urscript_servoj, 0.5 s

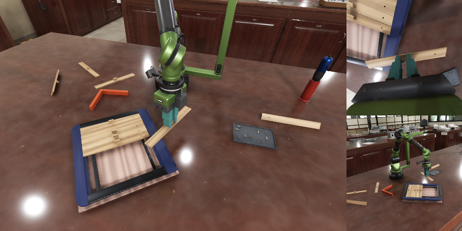R joints 13 22 34 110 -32 61 -58, 369 106 106, -1 -1 -100, -95 33 1, 17. Camera 785 231 508, -72 -20 -66, -29 96 2
servoj([0.2188, 0.3901, 0.5988, 1.9240, -0.5643, 1.0678, -1.0100])
rq_move(210)

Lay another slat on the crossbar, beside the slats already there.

servoj([0.3481, 0.5334, 0.4805, 1.7138, -0.6030, 1.1345, -0.9357])
rq_move(255)
